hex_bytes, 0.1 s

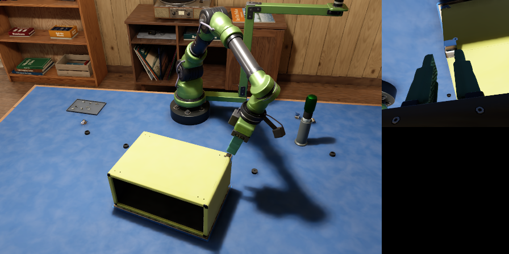R 118 635 729, -28 95 11, -39 -1 -92, 25. Camera 814, -1 61 79, 100 1 0

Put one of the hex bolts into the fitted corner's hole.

7C081D7C1800800800BBD
